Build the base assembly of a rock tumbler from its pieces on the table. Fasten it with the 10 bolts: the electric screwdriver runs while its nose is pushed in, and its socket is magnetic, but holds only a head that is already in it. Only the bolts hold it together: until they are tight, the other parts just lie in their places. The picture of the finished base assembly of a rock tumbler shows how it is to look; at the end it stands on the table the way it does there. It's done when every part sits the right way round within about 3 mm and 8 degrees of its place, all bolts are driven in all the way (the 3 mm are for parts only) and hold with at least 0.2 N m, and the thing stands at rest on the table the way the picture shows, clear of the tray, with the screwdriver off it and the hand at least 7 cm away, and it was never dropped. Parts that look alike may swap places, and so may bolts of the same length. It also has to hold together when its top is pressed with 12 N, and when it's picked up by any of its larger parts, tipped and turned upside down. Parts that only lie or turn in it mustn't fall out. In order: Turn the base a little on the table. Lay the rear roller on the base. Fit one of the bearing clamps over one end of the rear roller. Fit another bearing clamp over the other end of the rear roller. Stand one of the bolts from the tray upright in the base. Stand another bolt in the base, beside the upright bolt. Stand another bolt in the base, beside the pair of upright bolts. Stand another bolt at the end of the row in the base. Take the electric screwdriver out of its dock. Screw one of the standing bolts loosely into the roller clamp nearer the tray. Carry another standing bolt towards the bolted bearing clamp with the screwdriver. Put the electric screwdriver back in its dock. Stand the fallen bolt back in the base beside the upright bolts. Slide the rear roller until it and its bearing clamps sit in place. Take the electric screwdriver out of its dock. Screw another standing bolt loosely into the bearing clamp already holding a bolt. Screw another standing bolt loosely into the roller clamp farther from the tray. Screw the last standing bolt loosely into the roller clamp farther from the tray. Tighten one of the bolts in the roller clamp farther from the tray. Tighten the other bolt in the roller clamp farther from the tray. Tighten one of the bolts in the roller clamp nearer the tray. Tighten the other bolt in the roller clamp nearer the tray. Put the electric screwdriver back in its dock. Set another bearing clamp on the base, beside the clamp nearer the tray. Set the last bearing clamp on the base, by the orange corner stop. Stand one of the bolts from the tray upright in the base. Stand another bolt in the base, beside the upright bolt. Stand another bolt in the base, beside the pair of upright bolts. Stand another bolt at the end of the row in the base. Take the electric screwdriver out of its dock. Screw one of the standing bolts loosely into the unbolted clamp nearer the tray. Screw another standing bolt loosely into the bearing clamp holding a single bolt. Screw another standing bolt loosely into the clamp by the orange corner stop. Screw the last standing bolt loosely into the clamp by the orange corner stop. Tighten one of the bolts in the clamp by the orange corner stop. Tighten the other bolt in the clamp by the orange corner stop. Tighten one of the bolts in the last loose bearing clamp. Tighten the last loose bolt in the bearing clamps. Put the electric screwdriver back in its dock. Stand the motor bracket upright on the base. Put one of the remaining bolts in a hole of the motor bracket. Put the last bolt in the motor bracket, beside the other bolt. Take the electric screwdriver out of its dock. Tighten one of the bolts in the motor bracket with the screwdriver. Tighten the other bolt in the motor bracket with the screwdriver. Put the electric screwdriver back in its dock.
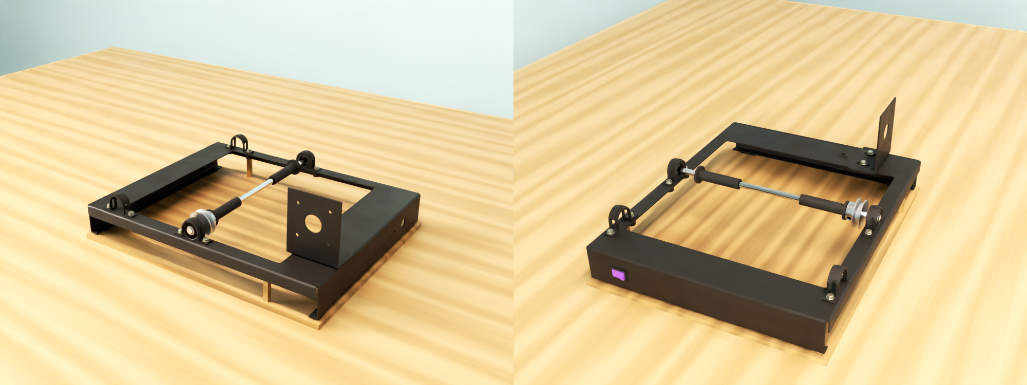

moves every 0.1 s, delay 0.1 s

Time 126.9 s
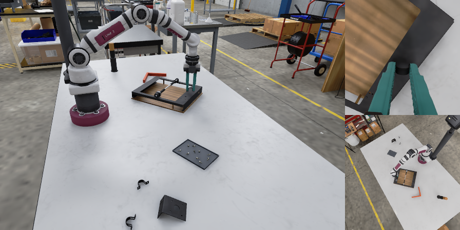C532 R524629525500600500600500499022

R485489533500513501500
R483492539500515501500
R482493542500516500500
R481494542501517500500
R481496539501516500500
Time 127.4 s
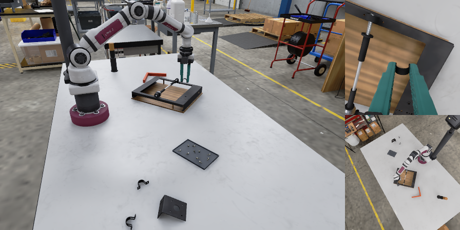C532 R516624542500600499597500475022

R483498534501513500500
R487502526501510500500
R491505518501507500500
R495507511501504500500
R498508506501502500500
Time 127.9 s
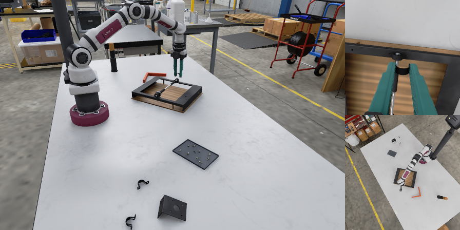C532 R508624558500600500589500454022

hold
hold
hold
hold
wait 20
R500501502
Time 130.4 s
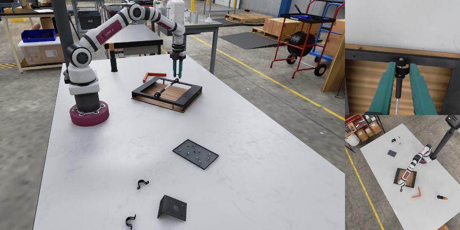C532 R507626560500600500588500453022

R499503503
R499505502
R500506501
R500506500
R500505500
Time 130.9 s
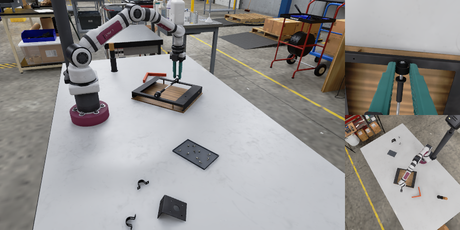C532 R507628561500600500588500453022

R500505500
R500504500
R499504499
R499503499
R499504498
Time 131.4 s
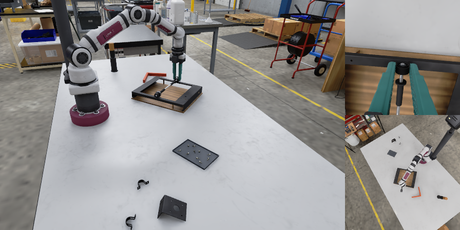C532 R507630561500600500588500453022

R499504498
R499504498
R500503499
R501502500
R502501501
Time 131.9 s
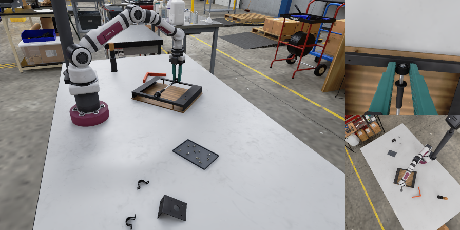C532 R507632560500600500588500453022

hold
R501502501
hold
hold
hold
R500502500
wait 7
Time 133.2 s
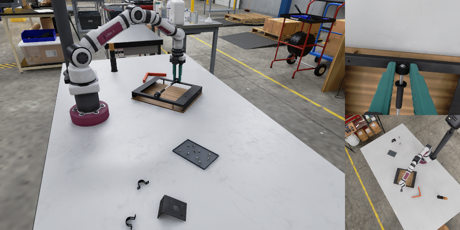C532 R507632560500600500588500453022

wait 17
R500502500500500500515
R500502500500500500510
hold
hold
hold
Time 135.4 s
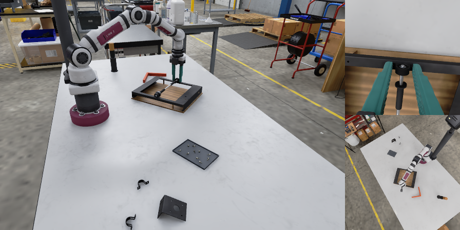C532 R507632560500600500588500453032

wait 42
R500496499
R500489497
R500483490500500501500
R500481482501501503500
R500481471503501504480
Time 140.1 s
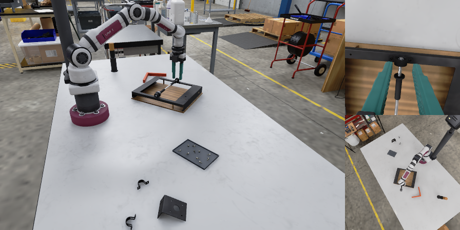C532 R507627557499600501588501453032

R500481461504501505500
R499482454504502506500
R497485450505503506500
R496488449506504505500
R498491447506505504500
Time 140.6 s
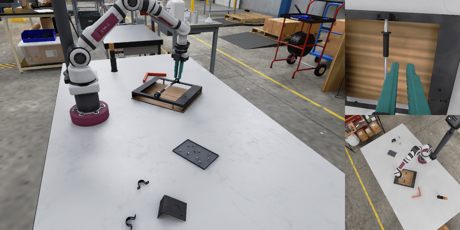C532 R507618535491599511586513450012

R499492447506505503500
R498493447507506503500
R498493447507507502500
R499494446507507500500
R499496446507508499500
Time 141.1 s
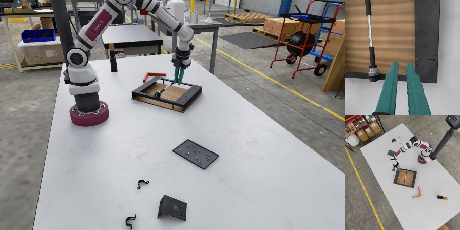C532 R506613507489596526579524443012

R499498447507509498500
R498498448506509497500
R498498448506509496500
R498498446506509495500
R499500444505510494500
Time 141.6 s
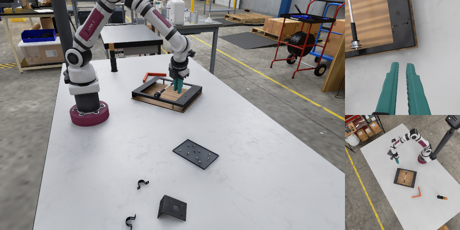C532 R505612480500592540571528435012

R499502444504510493500
R499503444503509492500
R500504445502509491500
R500505446501509490500
R500506447500508490500
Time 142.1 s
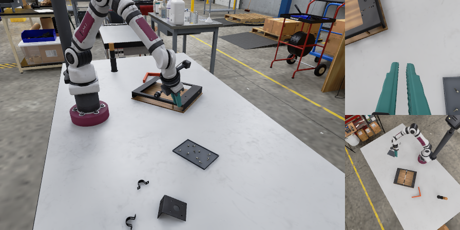C532 R505612454519587546563525427012

R498508447499508490500
R498511447498507490500
R501513446497507489500
R503514447497506490500
R502515450496505491500
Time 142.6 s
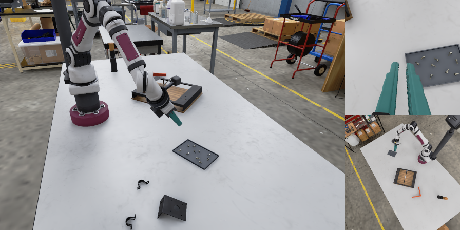C532 R505618423543580541556513418012

R500515456495505491500
R499513462495504492500
R499509472496503495500
R499505486
R500502496
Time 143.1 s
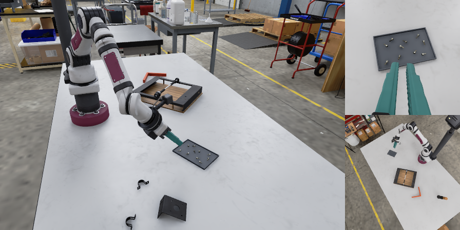C532 R505624404555577534552501414012

hold
hold
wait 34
R500500500500500500503
R503503503500500505500
R506507507500500512500
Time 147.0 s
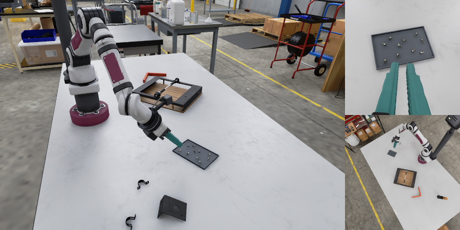C532 R505624404554577533551501414012

R508509508500501516500
R509510508498503518500
R509511508496504518500
R508511508494505517500
R508511507493506516500
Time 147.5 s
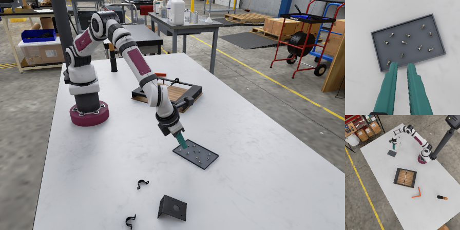C532 R510629408530591529546513412015

R509511506491506515500
R510510506490507514500
R510510506489507512500
R509509506489507510500
R508507506489507509500
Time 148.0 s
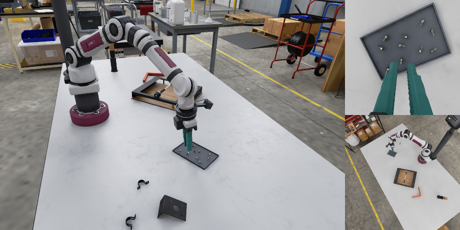C532 R514635412507599510532507405015

R506504505491505506500
R503502502
hold
hold
hold
hold
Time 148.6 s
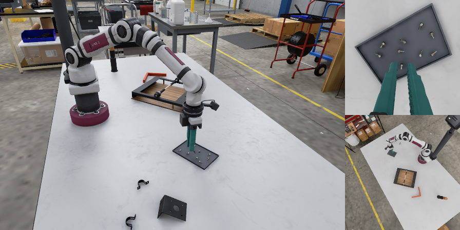C532 R516637413500600499526499404015

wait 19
R500500500500500500497
R500504500500500500507
R500509500
R499511500
R499510500
R500508500
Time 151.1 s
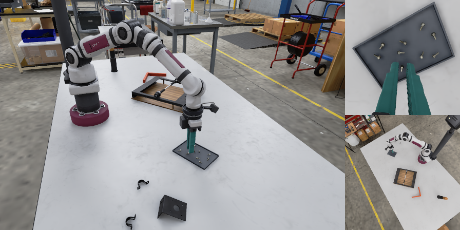C532 R516640413500600500526500404012

R500506500
R500505500
R500504500
R500503500
R500501500
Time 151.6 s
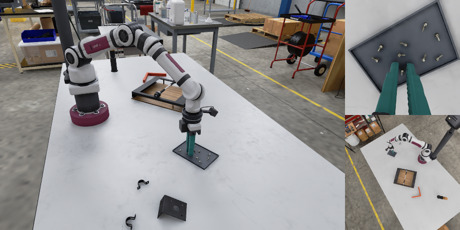C532 R516643413500600500526500404012

hold
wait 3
R500500500500500500497
hold
hold
R500500500500500500497
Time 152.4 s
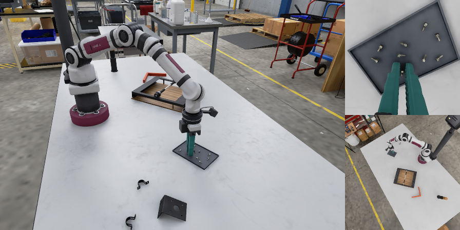C532 R516643413500600500526499404008

hold
hold
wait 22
R500499501501500500500
R500494505502498499500
R500489511504496499500
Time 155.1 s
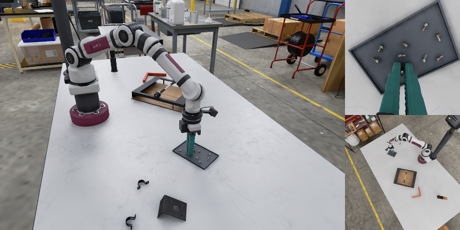C532 R516643414500600500527500404006

R500487519508494498500
R500488526511492496500
R501489531513490495500
R501490534514489494500
R501491535515489493500
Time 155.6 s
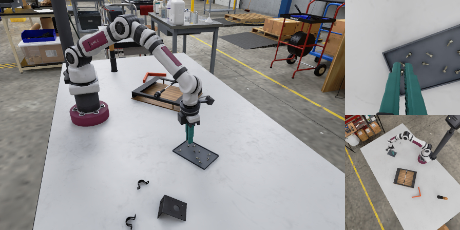C532 R516636426506598517540514409006

R500490535515489492500
R500490535515490492500
R500491535515490491500
R501492535515491490500
R502493536515491489500
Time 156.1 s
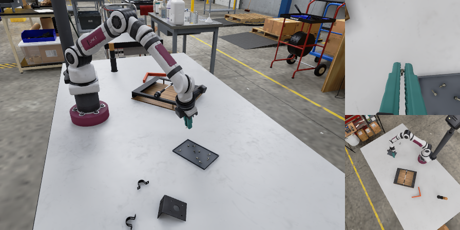C532 R516632444514589543559527424006

R503494537514492488500
R503495539514493488500
R502495540514493487500
R501494541514493486500
R502493542513494486500
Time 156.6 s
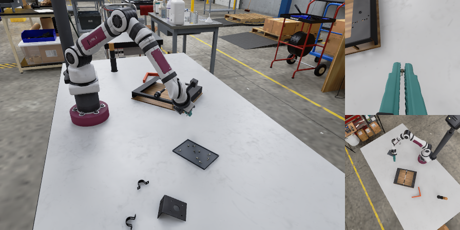C532 R518629465524571566575529441006

R502493542512495485500
R501494544512496484500
R501496545510497484500
R502497546508498484500
R502498544506499484500
